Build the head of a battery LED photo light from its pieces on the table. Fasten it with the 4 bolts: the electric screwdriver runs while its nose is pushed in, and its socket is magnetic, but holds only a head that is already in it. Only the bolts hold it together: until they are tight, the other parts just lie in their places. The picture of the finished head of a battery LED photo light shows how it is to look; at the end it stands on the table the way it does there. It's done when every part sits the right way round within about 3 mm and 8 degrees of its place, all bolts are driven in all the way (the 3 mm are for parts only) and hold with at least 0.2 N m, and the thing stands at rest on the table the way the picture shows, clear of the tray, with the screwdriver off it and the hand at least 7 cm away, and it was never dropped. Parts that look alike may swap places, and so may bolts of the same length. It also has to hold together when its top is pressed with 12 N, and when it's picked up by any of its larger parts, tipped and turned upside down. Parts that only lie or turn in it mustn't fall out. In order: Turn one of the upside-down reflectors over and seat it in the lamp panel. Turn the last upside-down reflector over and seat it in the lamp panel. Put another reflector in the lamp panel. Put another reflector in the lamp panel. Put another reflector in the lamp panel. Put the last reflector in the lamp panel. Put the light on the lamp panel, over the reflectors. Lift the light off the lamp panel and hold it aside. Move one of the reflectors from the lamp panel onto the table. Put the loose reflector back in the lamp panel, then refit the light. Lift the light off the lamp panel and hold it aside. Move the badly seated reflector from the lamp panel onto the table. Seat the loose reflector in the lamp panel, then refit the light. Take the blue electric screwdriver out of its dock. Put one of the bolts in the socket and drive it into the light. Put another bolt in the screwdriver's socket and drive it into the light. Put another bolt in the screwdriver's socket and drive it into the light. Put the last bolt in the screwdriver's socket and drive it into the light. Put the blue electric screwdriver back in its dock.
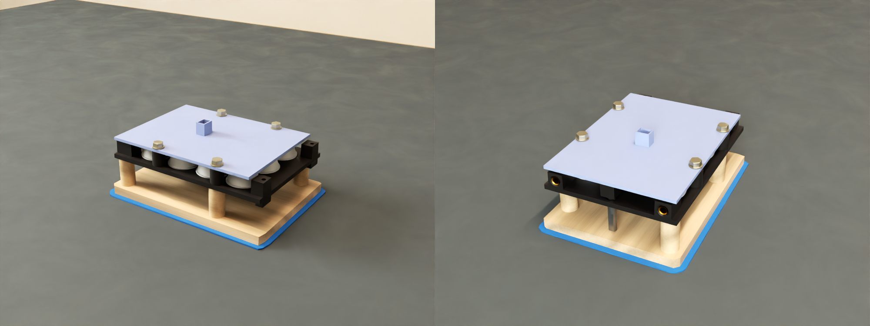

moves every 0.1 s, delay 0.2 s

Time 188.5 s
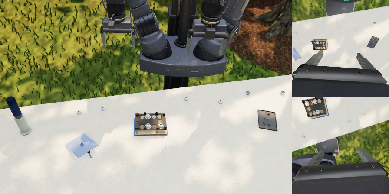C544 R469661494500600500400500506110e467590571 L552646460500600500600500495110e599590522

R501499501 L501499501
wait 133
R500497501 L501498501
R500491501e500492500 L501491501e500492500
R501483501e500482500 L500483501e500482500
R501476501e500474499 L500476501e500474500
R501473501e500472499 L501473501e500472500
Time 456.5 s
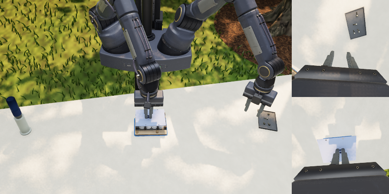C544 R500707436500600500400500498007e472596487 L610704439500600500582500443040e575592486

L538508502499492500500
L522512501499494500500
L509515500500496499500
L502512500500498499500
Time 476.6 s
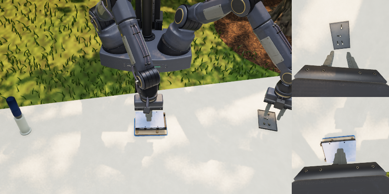C544 R500713436503600503400503499000e470599483 L630711439500600500590500456040e586603482

hold
hold
hold
hold
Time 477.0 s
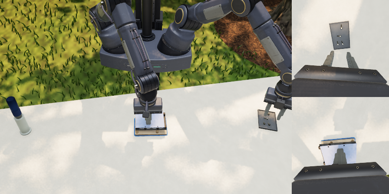C544 R500716435503600504400503499000e470602481 L630711439500600500590500456040e586603482

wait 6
R499501501
R499503501
R499504501
hold
hold
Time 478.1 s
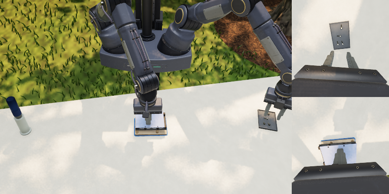C544 R500717435503600503400503499000e470602481 L630711439500600500590500456040e586603482

hold
hold
hold
hold
hold
R500501500
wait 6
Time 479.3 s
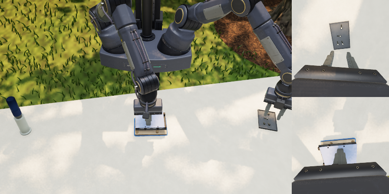C544 R500717435503600503400503499000e471603481 L630711439500600500590500456040e586603482

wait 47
R499493501
R498481501
R491472501500502499500
R480471503500505500540
R466476503500506501540
R455481502500506501540
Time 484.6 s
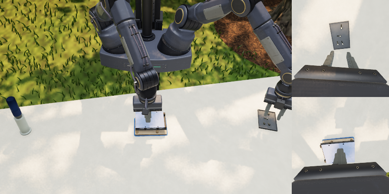C544 R499711435504600503400504500000e468598483 L630711439500600500590500456040e586603482

R448484501500507500540
R447484500500507500540
R447484500500507501540
R448484501500507501528
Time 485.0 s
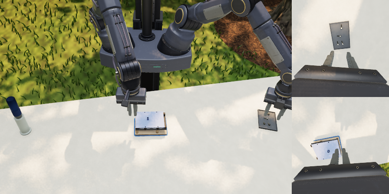C544 R481702435503600503401503510017e457590488 L630711439500600500590500456040e586603482

R448484502500507501500
R447484501500507501500
R448486501500507501500
R448486501500508501500
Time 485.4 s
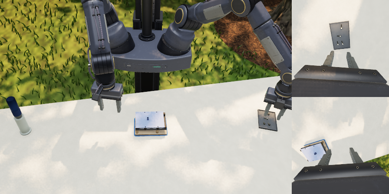C544 R459695435503600502402502520060e445585492 L630711439500600500590500456040e586603482

R448486501499507500500
R448485501499507500500
R446483500500507501500
R446482499500507501500
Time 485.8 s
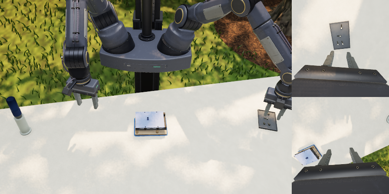C544 R437689435502600502405502531060e435583497 L630711439500600500590500456040e586603482

R448484499500507501500
R448485500500507501500
R448486501500507500500
R446484501499507500500
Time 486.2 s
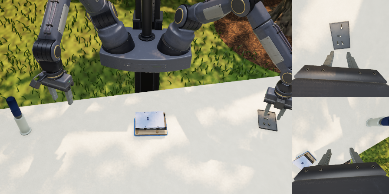C544 R414682435501600501409501541060e427583500 L630711439500600500590500456040e586603482

R446484501499507501500
R447484500499507501500
R448485500500507501500
R450487501500507501500
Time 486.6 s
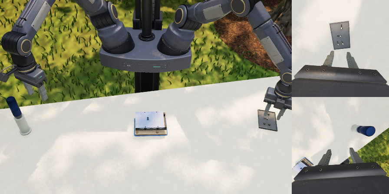C544 R392676435501600500413501550060e420585500 L630711439500600500590500456040e586603482

R459493501500506501500
R468499501499506500500
R480506500499504500500
R491513501500503500500
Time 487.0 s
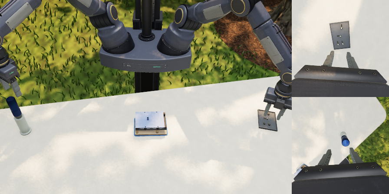C544 R371671434500600500419500558060e413591497 L630711439500600500590499456040e586603482

R499512501
hold
hold
hold
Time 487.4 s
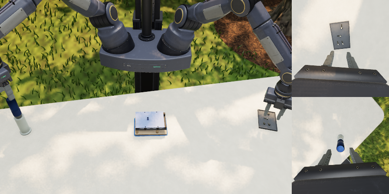C544 R366675434501600500422500562060e410594495 L630711439500600500590499456040e586603482

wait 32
R500501501 L500497501
R501511502 L500488502500501500500
R501522503 L500479502500505500500e495491505
R501529502 L500479503500516501500
